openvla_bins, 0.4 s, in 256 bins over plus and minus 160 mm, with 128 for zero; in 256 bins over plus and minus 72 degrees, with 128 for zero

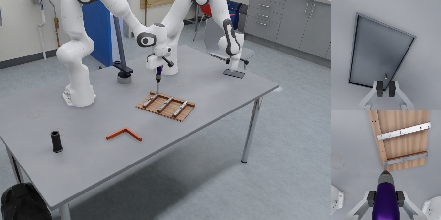R -41 -243 1861, -2 85 52, -64 39 -67, 35. L 499 -302 2269, -4 85 53, -13 52 -84, 10. Camera 986, 4 -84 -54

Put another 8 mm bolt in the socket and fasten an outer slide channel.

123 133 119 136 130 125 0 128 128 128 128 128 128 31
